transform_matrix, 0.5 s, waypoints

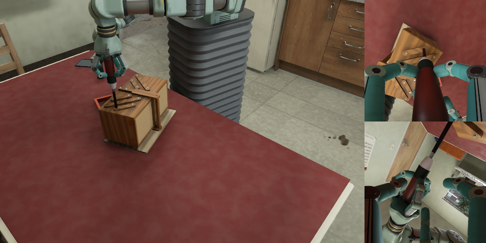R 621 216 327, 23 97 -11, -97 23 0, 70, tips 0 -43 146, 37 22 146, -37 22 146. L 650 286 319, 5 -1 -100, 99 12 5, 26, tips 0 23 132, 18 -10 132, -17 -9 132. Base. Camera 931 1221 835, -42 -67 -61, -85 53 -1
right matrix: -0.022 -0.974 0.226 0.621 -0.111 0.227 0.968 0.216 -0.994 -0.004 -0.113 0.327; gripper: 0.070; thumb: 0.000 -0.043 0.146; index: 0.037 0.022 0.146; middle: -0.037 0.022 0.146
left matrix: -0.121 0.991 0.052 0.650 0.993 0.121 -0.006 0.286 -0.012 0.051 -0.999 0.319; gripper: 0.026; thumb: 0.000 0.023 0.132; index: 0.018 -0.010 0.132; middle: -0.017 -0.009 0.132
base: 0.000 0.000 0.000

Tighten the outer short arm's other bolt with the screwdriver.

right matrix: -0.022 -0.974 0.226 0.627 -0.111 0.227 0.968 0.245 -0.994 -0.004 -0.113 0.316; middle: -0.038 0.022 0.146
left matrix: -0.120 0.991 0.054 0.650 0.993 0.121 -0.008 0.285 -0.015 0.053 -0.999 0.316; gripper: 0.011; thumb: 0.001 0.007 0.119; index: -0.002 0.004 0.113; middle: -0.004 -0.001 0.123
